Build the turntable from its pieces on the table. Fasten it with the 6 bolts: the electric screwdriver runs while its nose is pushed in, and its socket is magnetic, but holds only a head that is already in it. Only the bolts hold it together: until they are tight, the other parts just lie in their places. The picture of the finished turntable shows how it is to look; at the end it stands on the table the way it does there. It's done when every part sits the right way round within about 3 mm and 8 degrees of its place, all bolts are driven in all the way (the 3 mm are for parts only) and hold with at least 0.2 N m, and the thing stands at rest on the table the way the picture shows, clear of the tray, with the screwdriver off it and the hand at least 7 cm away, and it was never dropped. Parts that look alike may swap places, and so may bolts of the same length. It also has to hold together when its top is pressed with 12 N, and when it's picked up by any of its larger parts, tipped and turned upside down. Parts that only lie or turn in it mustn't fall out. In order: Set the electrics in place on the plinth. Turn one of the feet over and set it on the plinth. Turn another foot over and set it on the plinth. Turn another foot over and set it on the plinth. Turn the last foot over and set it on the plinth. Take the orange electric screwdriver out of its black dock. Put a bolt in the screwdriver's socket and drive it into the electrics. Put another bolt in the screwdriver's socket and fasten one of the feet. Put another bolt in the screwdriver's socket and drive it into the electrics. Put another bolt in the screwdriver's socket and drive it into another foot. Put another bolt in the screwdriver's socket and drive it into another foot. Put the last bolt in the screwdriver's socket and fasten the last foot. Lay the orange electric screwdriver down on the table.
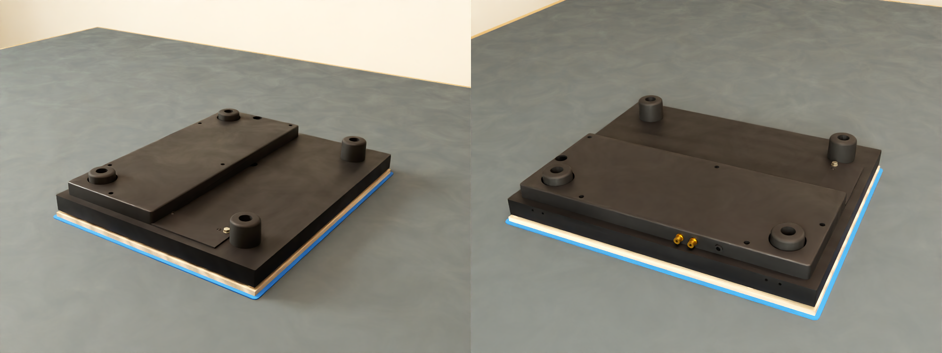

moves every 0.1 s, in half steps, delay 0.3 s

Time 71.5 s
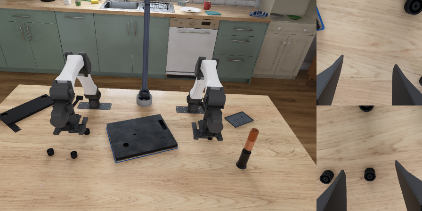C536 R411684451500600503600500500075 L559686451500600502600500500075

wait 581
R489498506500502500496
R471498517501504499500
R447496530501508499493
R427496541500512497500
R414496552498514496496
R406498558500514494500
R406500563501516496495
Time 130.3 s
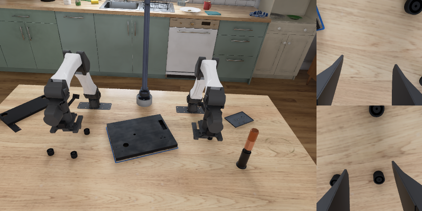C536 R403684455501600504600499496066 L559686451500600502600500500075

R409502566500516497500
R415504571497516497496
R421504574499516499500
R423504581497518500495
R426506587497518500500
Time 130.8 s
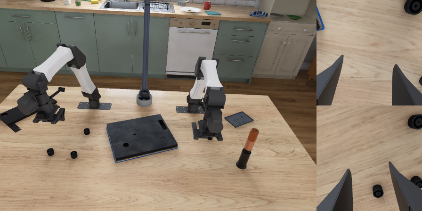C536 R380684470504600504598496483053 L559686451500600502600500500075

R430506591499516501496
R436508590499516501500
R436510590496518502495
R434512589493518502500
R434514589492518503496
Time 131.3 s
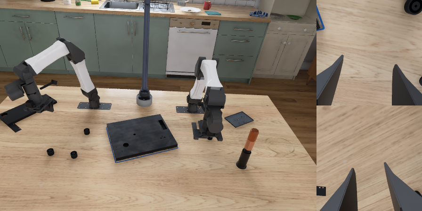C536 R360686490504600502595497469044 L559686451500600502600500500075

R436516590493518505500
R436516593493518505497
R436516593492518506500
R443518594492516506500
R447516598493516507500
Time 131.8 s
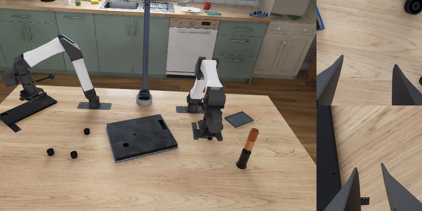C536 R343689513501600496589497454032 L559686451500600502600500500075

R453516601495516509500
R457516599496516510500
R467514592496514510500
R475512577496510507500
R485512560497508506500
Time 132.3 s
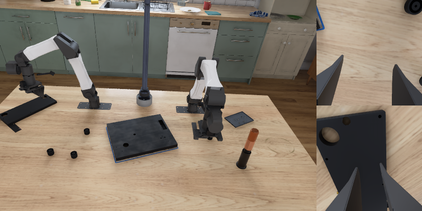C536 R329694537493599490582500442032 L559686451500600502600500500075

R491514546
R495516528500504503500
R498520514500502500500
R500520506
R500518503
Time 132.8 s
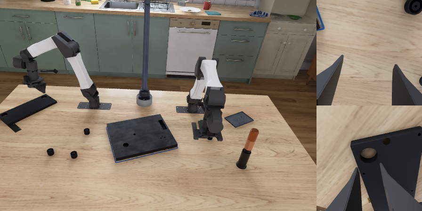C536 R325696553487599489577503436032 L559686451500600502600500500075

R501512501
hold
hold
hold
hold
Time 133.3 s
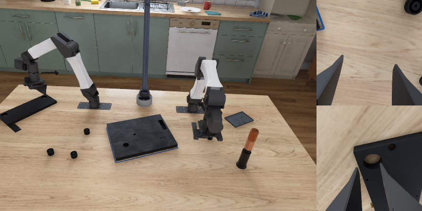C536 R325699554487599489577504436032 L559686451500600502600500500075

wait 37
R500506500
R494510500501500501500
R489514503503500503500
R486514503503498503500
R487512502500498503500
R490510499500500503500
R491508498
R496508502
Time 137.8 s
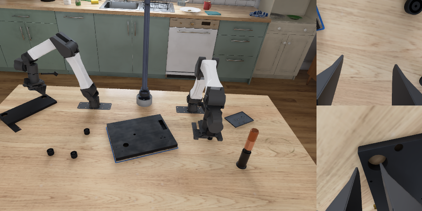C536 R322701554485598491577506436032 L559686451500600502600500500075

hold
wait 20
R499504501
R499510501
R497516500501498501500
R499518501
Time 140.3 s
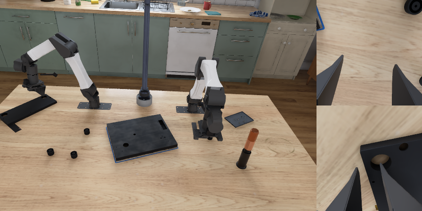C536 R321702554484598491577507436032 L559686451500600502600500500075

R500518503
R499514499
R501512501
R501510501
R501508499
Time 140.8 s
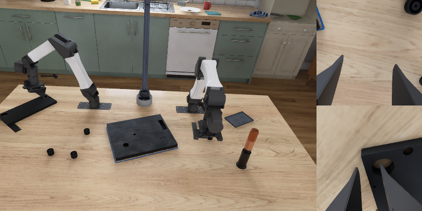C536 R321705554483598491577508437032 L559686451500600502600500500075

R500506503
R501504501501500499468
hold
hold
hold
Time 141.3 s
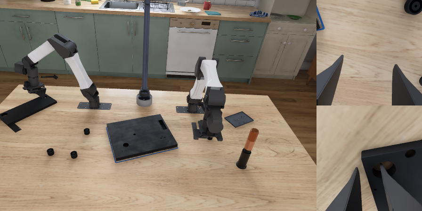C536 R320707554483598491577508437028 L559686451500600502600500500075

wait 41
R499496501500500500500
R496482499500500503500
R491464495500498503500
R491448498
R489446482499494504500
R489458449499484501500
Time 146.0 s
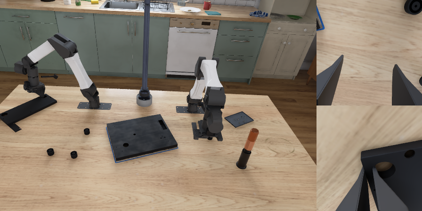C536 R321705554483598491577507437011 L559686451500600502600500500075

R490472420497474497500
R493480401496468496500
R497486397494466495500
R504492395494466495500
R510492392495466493500
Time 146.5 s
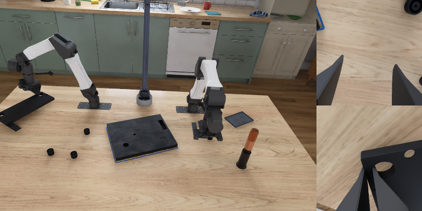C536 R320697543487599489584506447011 L559686451500600502600500500075

R515492392497466494500
R520490390497464494500
R525490393497464494500
R528492393497464494500
R535492394498464496500
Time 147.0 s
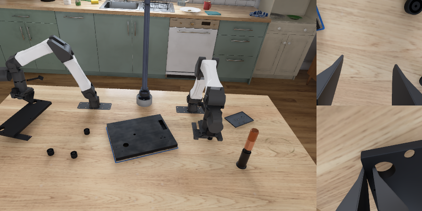C536 R322696518496599486596500473011 L559686451500600502600500500075

R540490395498464496500
R541488399500464497500
R546488401500462497500
R554488400499462499500
R558488404499462499500
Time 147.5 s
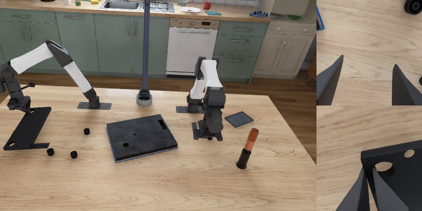C536 R330694493503599487600497503011 L559686451500600502600500500075

R564488407500462497500
R571490411500462497500
R576490418500462497500
R583492424501462496500
R586492430501464493500
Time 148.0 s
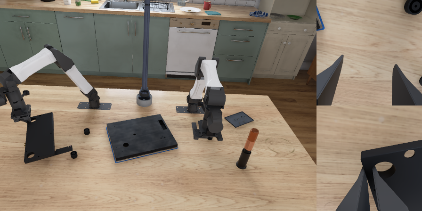C536 R343693470507599491594496535011 L559686451500600502600500500075

R592494438501464493500
R598496444503464494500
R603496448503464494500
R603496453504464493500
R603496459503464494500
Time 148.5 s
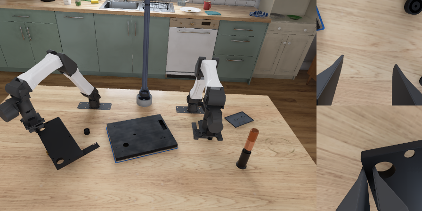C536 R364692453512599495579493562011 L559686451500600502600500500075

R607496463501462493500
R609496464501462493500
R613498466500460494500
R613498469498460496500
R616494474498460496500
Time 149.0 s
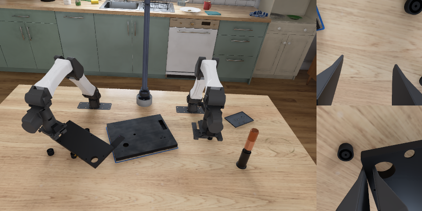C536 R389692442515599502555490583011 L559686451500600502600500500075

R616494474496462496500
R615494478494462495500
R615494484494462495500
R618494487493462496500
R620496491493462496500
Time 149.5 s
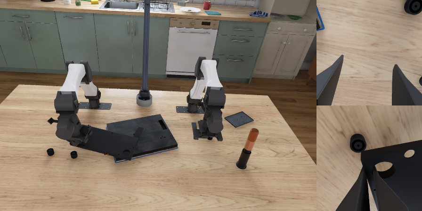C536 R416692435515599505525492596011 L559686451500600502600500500075

R620496497494464495500
R618496502494464495500
R615496508491466495500
R601496514493470496500
R583498516496474496500
